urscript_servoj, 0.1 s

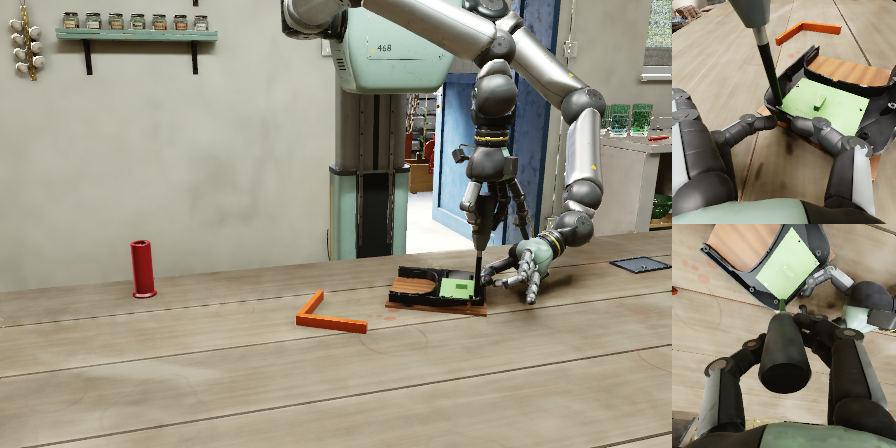R joints 98 3 -123 76 -60 16 57, 567 -9 934, -1 1 -100, -31 95 2, 27, tips 0 -23 144, 23 18 146, 0 22 146, -23 78 145. L joints 45 34 -88 66 -13 34 115, 544 23 802, 16 -91 -37, -98 -9 -20, 13, tips 0 17 129, 23 -101 131, 0 -15 130, -23 -101 131. Torso joints 824. Base. Camera 1482 -562 1211, -93 27 -26, 28 96 0
servoj([1.7102, 0.0469, -2.1405, 1.3225, -1.0401, 0.2811, 0.9979]) # right
rq_move(201) # right
set_thumb([0.000, -0.023, 0.144]) # right
set_index([0.023, 0.018, 0.146]) # right
set_middle([0.000, 0.022, 0.146]) # right
set_ring([-0.023, 0.078, 0.145]) # right
servoj([0.7774, 0.5879, -1.5372, 1.1580, -0.2223, 0.5974, 2.0075]) # left
rq_move(228) # left
set_thumb([0.000, 0.017, 0.129]) # left
set_index([0.023, -0.101, 0.131]) # left
set_middle([0.000, -0.015, 0.130]) # left
set_ring([-0.023, -0.101, 0.131]) # left
set_torso([0.824])
set_base([0.000, 0.000, 0.0000])

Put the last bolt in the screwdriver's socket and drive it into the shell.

servoj([1.7245, 0.0503, -2.1325, 1.3310, -1.0511, 0.2895, 0.9999]) # right
rq_move(232) # right
set_thumb([0.000, 0.005, 0.131]) # right
set_index([0.023, -0.004, 0.137]) # right
set_middle([0.000, -0.003, 0.135]) # right
servoj([0.7748, 0.5868, -1.5375, 1.1551, -0.2188, 0.5977, 2.0038]) # left
rq_move(226) # left
set_index([0.023, -0.103, 0.129]) # left
set_ring([-0.023, -0.102, 0.129]) # left
set_base([0.000, 0.000, -0.0002])
